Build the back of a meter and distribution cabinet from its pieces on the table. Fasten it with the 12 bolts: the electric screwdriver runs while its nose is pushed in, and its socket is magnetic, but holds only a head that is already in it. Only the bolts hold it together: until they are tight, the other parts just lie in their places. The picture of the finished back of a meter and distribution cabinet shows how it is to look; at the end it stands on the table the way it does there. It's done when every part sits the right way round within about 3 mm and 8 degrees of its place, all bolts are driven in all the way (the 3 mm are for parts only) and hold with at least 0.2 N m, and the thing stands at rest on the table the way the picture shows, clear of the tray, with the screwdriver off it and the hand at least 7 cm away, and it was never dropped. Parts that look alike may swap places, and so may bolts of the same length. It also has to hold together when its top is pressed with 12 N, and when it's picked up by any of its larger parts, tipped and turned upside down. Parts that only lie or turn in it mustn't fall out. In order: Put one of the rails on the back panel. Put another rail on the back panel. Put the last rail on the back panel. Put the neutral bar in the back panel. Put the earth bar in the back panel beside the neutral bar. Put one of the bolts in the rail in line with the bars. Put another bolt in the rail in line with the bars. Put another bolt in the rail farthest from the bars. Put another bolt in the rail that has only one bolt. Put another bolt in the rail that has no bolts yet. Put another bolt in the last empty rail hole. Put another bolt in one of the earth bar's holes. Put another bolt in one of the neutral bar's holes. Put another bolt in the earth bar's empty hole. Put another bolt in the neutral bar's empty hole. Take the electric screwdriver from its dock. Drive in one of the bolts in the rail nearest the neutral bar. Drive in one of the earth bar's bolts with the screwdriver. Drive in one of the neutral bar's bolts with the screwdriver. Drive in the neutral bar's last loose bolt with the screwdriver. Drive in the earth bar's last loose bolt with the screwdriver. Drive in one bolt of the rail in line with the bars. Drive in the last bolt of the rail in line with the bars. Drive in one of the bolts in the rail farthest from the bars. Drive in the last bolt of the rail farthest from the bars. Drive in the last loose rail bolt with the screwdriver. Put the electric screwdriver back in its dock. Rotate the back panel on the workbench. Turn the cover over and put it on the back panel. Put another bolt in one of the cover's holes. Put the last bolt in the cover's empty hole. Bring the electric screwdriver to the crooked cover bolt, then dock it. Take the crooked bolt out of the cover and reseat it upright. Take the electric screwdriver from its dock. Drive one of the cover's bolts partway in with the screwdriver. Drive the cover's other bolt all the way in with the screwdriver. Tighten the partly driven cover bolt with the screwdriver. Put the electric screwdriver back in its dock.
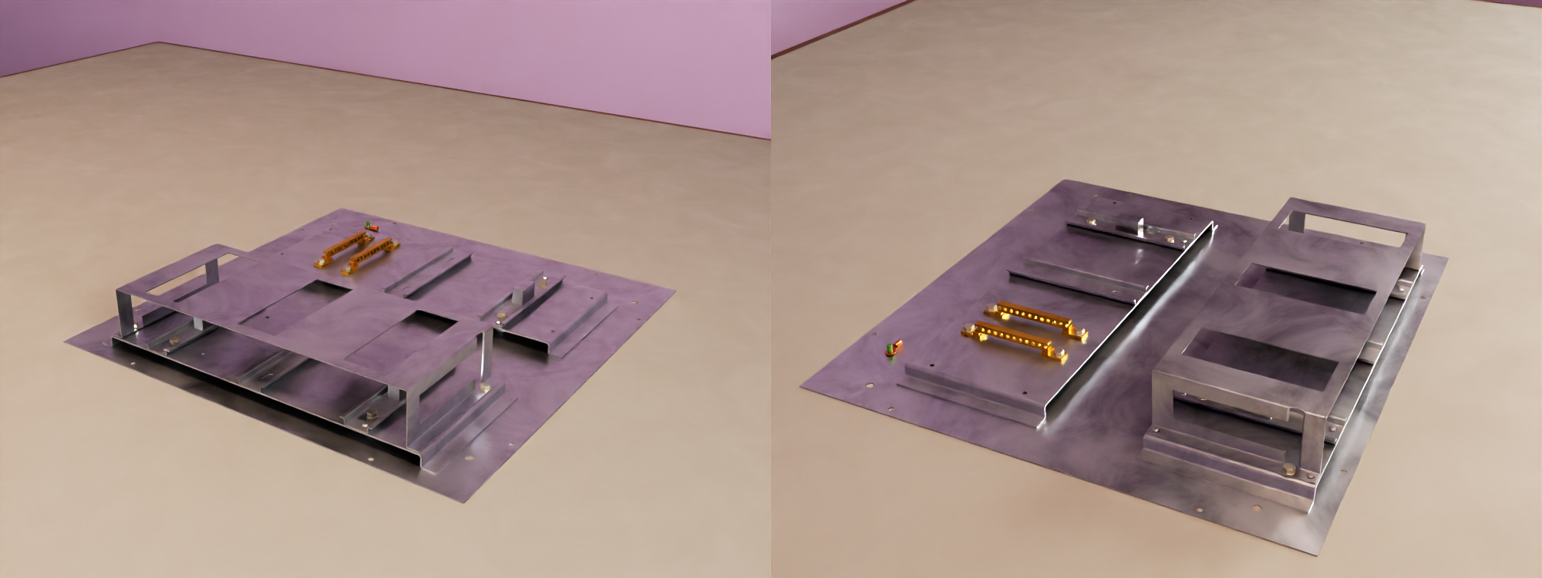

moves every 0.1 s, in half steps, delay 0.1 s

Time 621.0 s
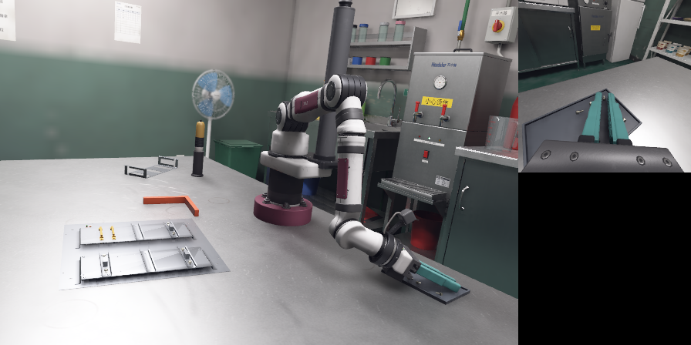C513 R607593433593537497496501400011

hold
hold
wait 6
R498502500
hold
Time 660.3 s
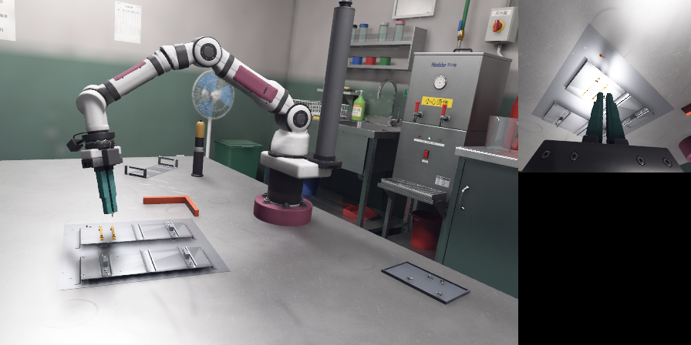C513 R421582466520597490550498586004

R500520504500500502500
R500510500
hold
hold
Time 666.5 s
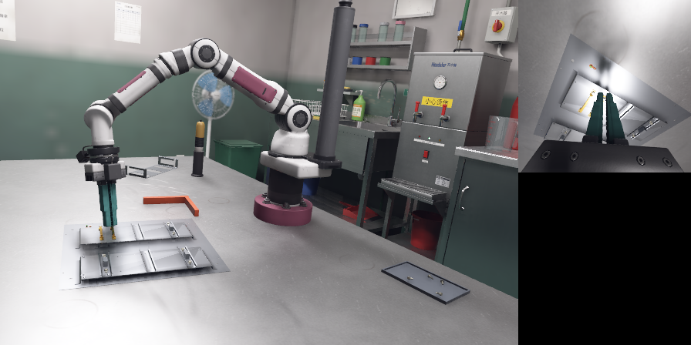C513 R421590467515598487566500575004

R502502502500534498500
R502502502502534498500
R502502500502534498500
R502502500500534500500
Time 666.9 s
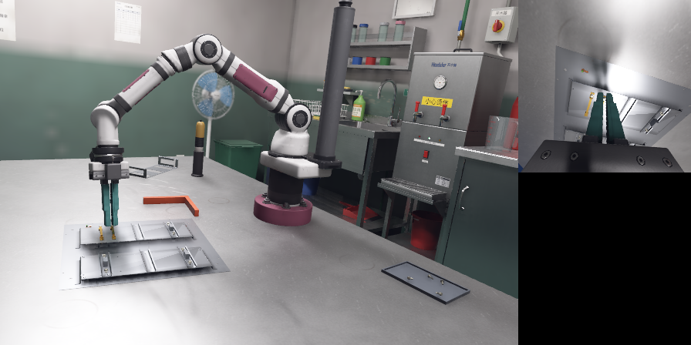C513 R421590467512598484582500558004

R502502500500534500500
R502502500500534498500
R502502500500534498500
R502502500500534500500
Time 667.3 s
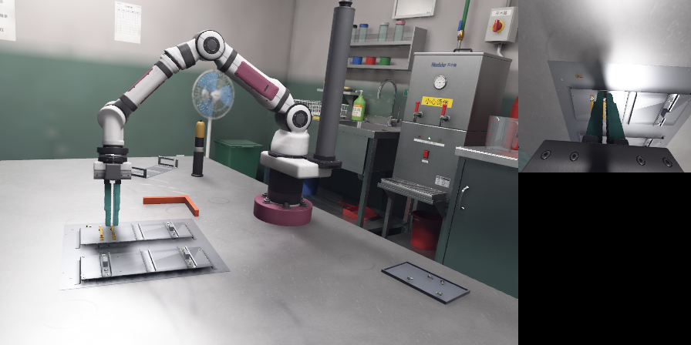C513 R421590467507598482595499531004

R502502500502534500500
R502502500500534498500
R502502500500534498500
R502502500500534500500
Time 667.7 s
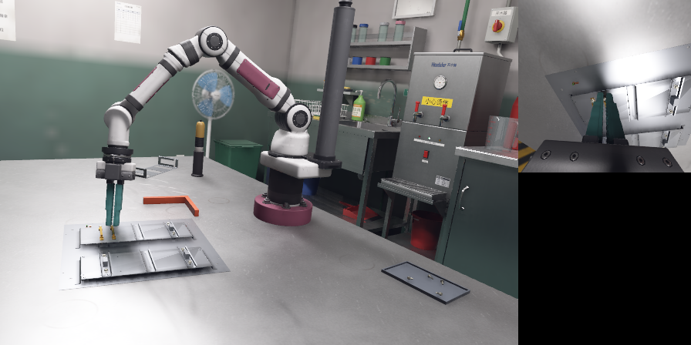C513 R421590467502598480600499506004

R502502500500534500500
R502502500500534498500
R502502500500524498500
R502502500500510500500
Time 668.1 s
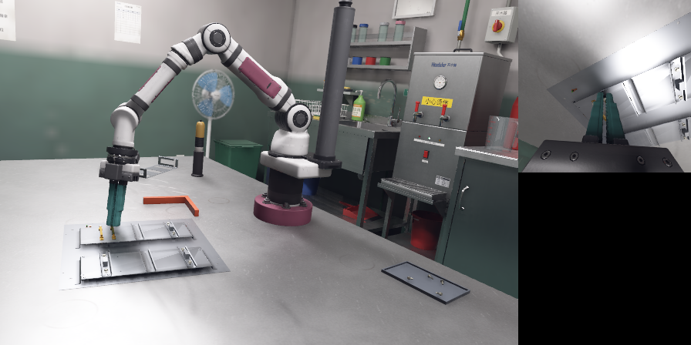C513 R420590467497598481598499479004

hold
hold
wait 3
R500500500
hold
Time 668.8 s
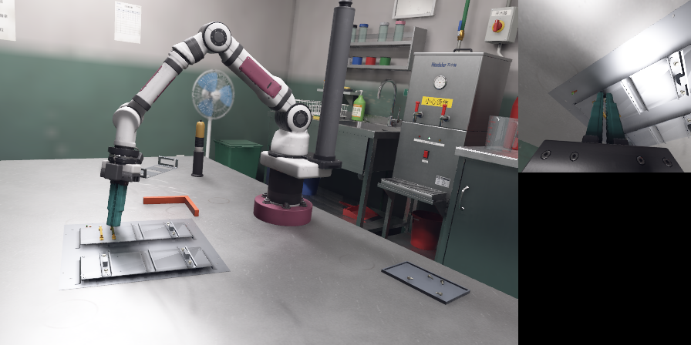C513 R420590467495598481597499475004

R500498500
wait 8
R500500500
hold
R500500500500500500514
R500500500500500500509
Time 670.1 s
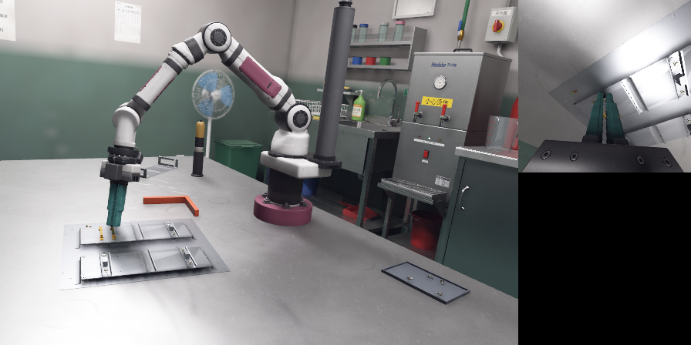C513 R420590467496598481597499475004

hold
hold
hold
hold
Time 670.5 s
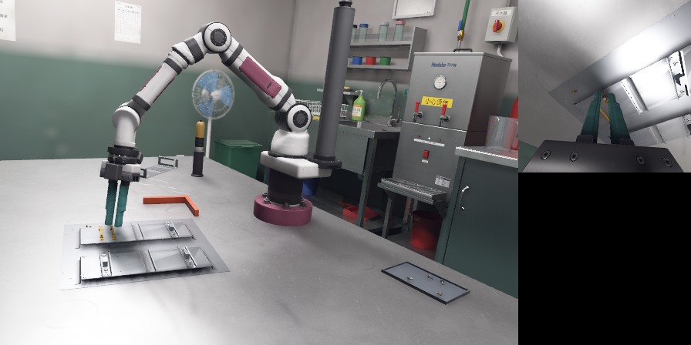C513 R420590467496598481597499475013

hold
hold
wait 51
R500496500
R500492500
